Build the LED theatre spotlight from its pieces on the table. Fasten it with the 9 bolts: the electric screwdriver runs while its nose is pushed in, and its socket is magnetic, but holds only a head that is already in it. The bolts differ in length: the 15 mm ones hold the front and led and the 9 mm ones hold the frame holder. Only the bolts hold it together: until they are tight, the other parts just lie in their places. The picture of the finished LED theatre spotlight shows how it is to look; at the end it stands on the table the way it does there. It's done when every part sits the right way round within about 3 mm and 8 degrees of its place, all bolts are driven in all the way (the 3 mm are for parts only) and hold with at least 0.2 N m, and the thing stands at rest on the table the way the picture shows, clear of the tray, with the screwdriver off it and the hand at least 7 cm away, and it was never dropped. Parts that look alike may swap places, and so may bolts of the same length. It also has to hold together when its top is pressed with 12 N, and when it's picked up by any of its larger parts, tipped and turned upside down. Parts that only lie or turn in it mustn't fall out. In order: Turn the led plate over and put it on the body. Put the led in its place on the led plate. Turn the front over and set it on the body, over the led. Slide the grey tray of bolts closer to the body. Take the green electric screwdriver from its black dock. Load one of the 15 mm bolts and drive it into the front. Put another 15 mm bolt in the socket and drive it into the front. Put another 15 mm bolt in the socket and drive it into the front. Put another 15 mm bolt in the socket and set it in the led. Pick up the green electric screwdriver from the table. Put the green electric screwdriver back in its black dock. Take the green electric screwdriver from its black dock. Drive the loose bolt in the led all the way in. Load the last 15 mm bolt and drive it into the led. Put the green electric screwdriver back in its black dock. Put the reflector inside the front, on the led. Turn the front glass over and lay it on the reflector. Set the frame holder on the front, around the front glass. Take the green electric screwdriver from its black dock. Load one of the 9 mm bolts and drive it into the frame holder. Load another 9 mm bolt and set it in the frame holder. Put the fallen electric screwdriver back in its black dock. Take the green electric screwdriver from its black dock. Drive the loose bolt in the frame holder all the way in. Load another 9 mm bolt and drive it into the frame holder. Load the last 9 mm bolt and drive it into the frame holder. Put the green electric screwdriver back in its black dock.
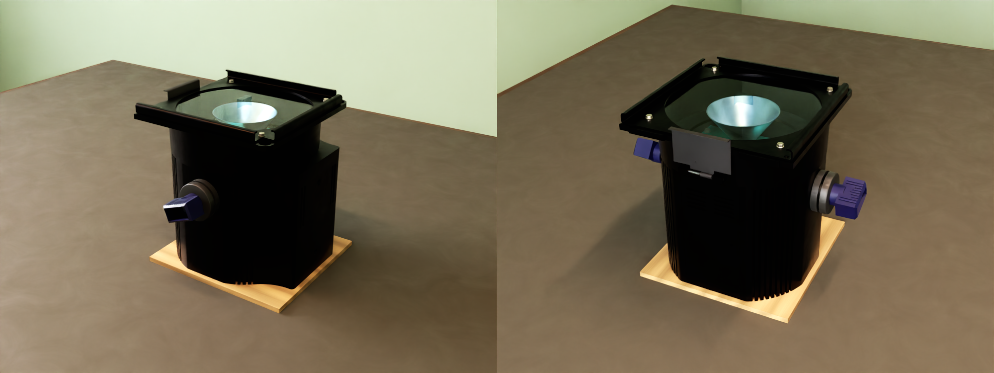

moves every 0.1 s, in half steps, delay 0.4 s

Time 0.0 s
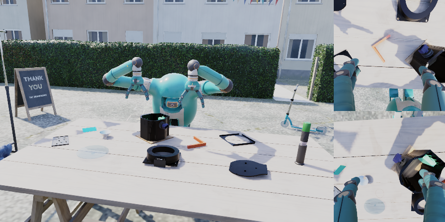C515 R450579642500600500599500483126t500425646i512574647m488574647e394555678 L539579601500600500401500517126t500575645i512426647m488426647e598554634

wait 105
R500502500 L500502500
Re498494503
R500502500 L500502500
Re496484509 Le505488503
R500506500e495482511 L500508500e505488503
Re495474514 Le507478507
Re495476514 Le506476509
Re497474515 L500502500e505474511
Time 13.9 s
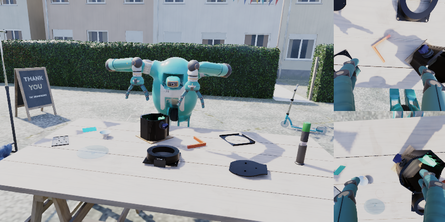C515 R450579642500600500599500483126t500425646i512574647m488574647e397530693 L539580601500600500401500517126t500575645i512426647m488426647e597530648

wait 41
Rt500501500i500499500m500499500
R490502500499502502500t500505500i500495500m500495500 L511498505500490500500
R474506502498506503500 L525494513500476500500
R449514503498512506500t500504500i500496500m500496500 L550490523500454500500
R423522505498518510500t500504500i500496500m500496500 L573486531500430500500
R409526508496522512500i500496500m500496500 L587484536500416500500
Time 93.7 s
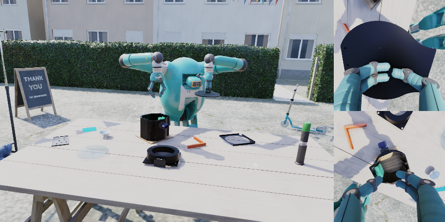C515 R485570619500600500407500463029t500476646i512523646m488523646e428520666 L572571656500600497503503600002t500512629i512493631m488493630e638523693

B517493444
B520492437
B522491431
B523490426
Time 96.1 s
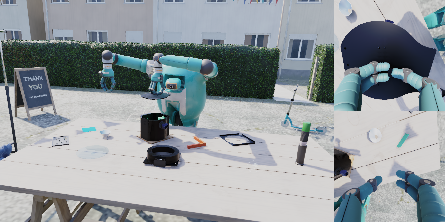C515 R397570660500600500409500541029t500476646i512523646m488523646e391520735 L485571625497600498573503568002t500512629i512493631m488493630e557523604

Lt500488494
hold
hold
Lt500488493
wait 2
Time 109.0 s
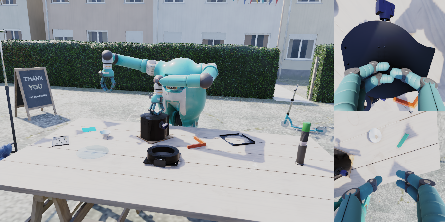C515 R397570660500600500409500541029t500476646i512523646m488523646e391520735 L484606627494600495574508567000t500510630i512492632m488502627e558542604

Lt500504500i500496500m500496501
Lt500505500i500495500m500495501
Lt500509501i500492500m500484503
Lt500509501i500494499m500481504
Lt500508501m500481504
Li500499499m500489503
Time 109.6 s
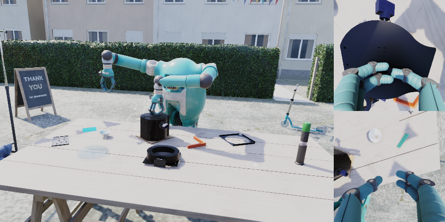C515 R397570660500600500409500541029t500476646i512523646m488523646e391520735 L484607627494600495574508566000t500512629i512490632m488500626e558543604

Lt500507502i500497500m500496501
Lt500508502i500496500
hold
hold
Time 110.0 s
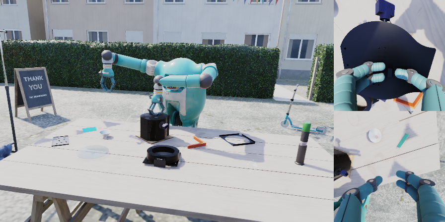C515 R397570660500600500409500541029t500476646i512523646m488523646e391520735 L484607627494600495574508566020t500520629i512484631m488482630e558543604

hold
Lt500502501
Lt500501502
Lt500500502
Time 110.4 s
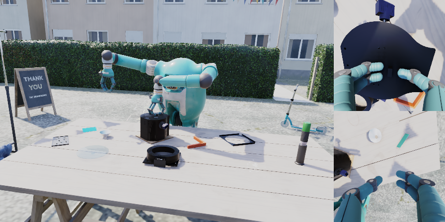C515 R397570660500600500409500541029t500476646i512523646m488523646e391520735 L484606627494600495574508566029t500526629i512480631m488479630e557542604

hold
Lt500499502
hold
Lt500499501
Lt500499501
Lt500499501
Lt500498501
hold
hold
hold
hold
hold
Lt500498501
hold
Lt500499500
hold
hold
hold
hold
hold
hold
Lt500501501
hold
hold
Lt500501501
hold
hold
Lt500502501
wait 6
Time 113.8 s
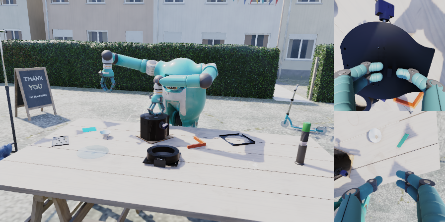C515 R397570660500600500409500541029t500476646i512523646m488523646e391520735 L484606627494600495574508566026t500523629i512480631m488479630e557542604

Lt500502502
hold
hold
hold
hold
hold
hold
hold
hold
hold
hold
hold
hold
hold
hold
hold
Lt500502502
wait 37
Lt500503502
hold
hold
hold
R500502500500498500500
R495512497500486500500 L501492498
R489526495500468500500 L502476497500496500500
R481546489500442500500 L503452495502468501500t500499500
R473564486500418500500 L510436492503436502500t500497499
R466574486500408500500 L531442483505414503500t500496498
R464574485500404500500 L556458468507404505500
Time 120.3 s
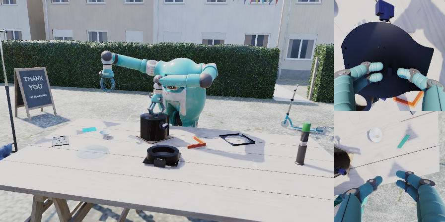C515 R397571660500600500407500537029t500476646i512523646m488523646e391520735 L484606627494600495574508566027t500524631i512480631m488479630e557542604

R464574485499402502500 L573474461508398503500
R465574483499402502500 L579480460506396502500
R464576485500404500500e498530479 L578482462506398502500
R463576486500404500500 L576482460506398502500
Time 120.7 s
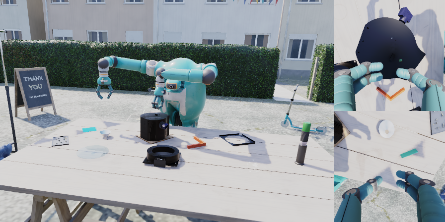C515 R390586657501600500403501474029t500476646i512523646m488523646e390526732 L489593624495600495533507594025t500522630i512480631m488479630e561536602

R464574485499402502500 L580480458506396502500
R467574482499402502500 L581476457506396502500e586474516
R469576481500404500500 L579478460504398501500
R471574482500406500500 L578478462504398501500
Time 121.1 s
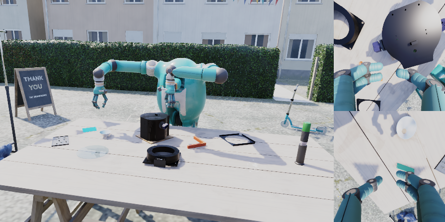C515 R382602654501600501445501416029t500476646i512523646m488523646e389534728 L506588615495600496457502590024t500521629i512480631m488479630e579534600

R474574489500418503500 L578482462504396501500
R479564492499438502500 L576478460504398501500
R488550496499464502500 L576478460504398501500
R496538499 L576480458504398501500
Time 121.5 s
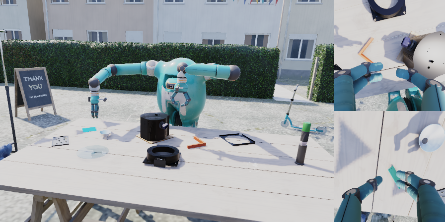C515 R375618650501600501515501401029t500476646i512523646m488523646e390542722 L524583606497600497406498534024t500521629i512480631m488479630e598530603

R500520500500498500500 L577480459503396500500e555472536
L577482459504396498500
L579480460503398500500
L579478460503398500500
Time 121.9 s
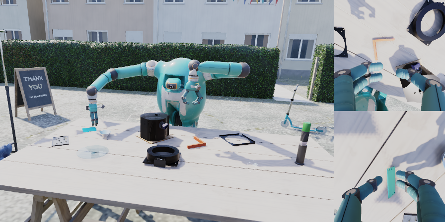C515 R371631649500600500551501414029t500476646i512523646m488523646e391550717 L540579598497600498409497458024t500521629i512480631m488479630e614526610

L577478459501398498500
L572480463501402498500
L559484471501420498500
L544488479501446498500
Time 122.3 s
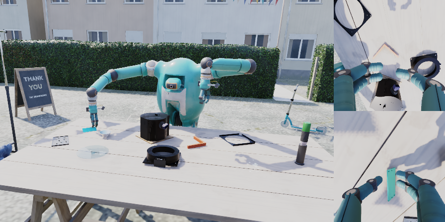C515 R371633649500600501551501414029t500476646i512523646m488523646e392552717 L558574589498600499465499406024t500521629i512480631m488479630e626520618

L524496487501472498500
L508500496
L500500500
hold
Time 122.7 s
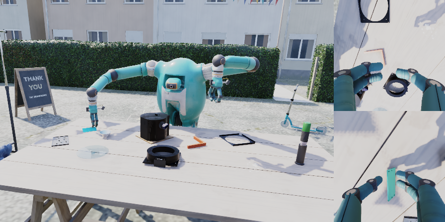C515 R371633649500600501551501414029t500476646i512523646m488523646e392552717 L572570581499600500530500404024t500521629i512480631m488479630e633517624

L500500500500500500500
L500500500
hold
hold
hold
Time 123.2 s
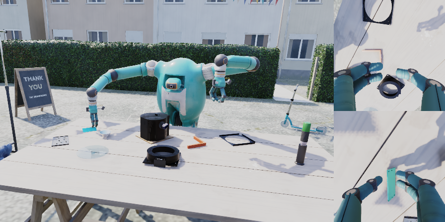C515 R371633649500600501551501414029t500476646i512523646m488523646e392552717 L574570580500600500537500407024t500521629i512480631m488479630e634517625

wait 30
R500504500500502500500
R500512500500504500500
R501518498500504500500
R501520498
R502520501
R500518503
R500514500
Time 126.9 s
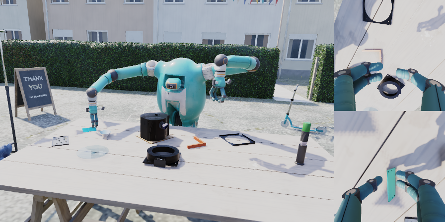C515 R371634649500600501550501413029t500476646i512523646m488523646e392552716 L574570580500600500537500407024t500521629i512480631m488479630e634517625

R498512499t500501500m500499500
R501508496t500504500i500496500m500495500
R503504492t500505500i500495500
R505500489t500505500m500495500
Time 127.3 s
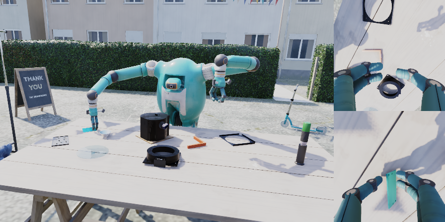C515 R371638649500600501549501413029t500476646i512523646m488523646e393555716 L574570580500600500537500407024t500521629i512480631m488479630e634517625

R505500489t500505500i500496500m500495500
R505500489t500505500i500496500m500495500
R507500490t500505500i500496500m500495500
R506500492t500505500i500496500m500495500
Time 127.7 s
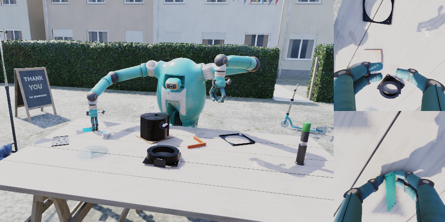C515 R372640648500600501549501413023t500479646i512520646m488519646e393556714 L574570580500600500537500407024t500521629i512480631m488479630e634517625

Rt500505500i500496500m500495500
Rt500505500i500496500m500495500
Rt500505500i500496500m500495500
Rt500505500i500495500m500495500
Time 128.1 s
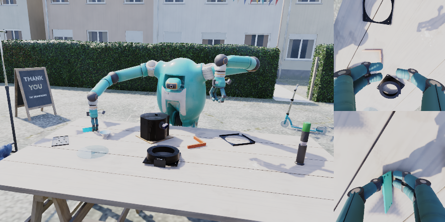C515 R373640646500600501549501413012t500485646i512515646m488514647e394556713 L574570580500600500537500407024t500521629i512480631m488479630e634517625

Rt500500499m500499500
Rt500500499i500495500m500500499
Rt500505498i500498499m500496498
Rt500510496i500497498m500493497
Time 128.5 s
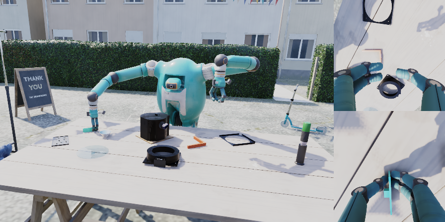C515 R373640645500600501549501413002t500491646i512511646m488509647e394557712 L574570580500600500537500407024t500521629i512480631m488479630e634517625

Rt500514495i500494497m500490497
Ri500493497
Rt500511495i500492496m500490496
hold
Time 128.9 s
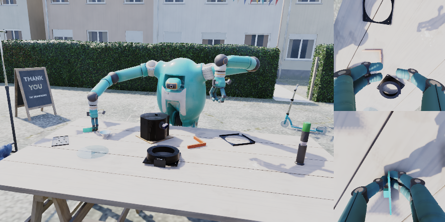C515 R373640645500600501549501413001t500490646i512508647m488508647e394557712 L574570580500600500537500407024t500521629i512480631m488479630e634517625

hold
hold
hold
hold
hold
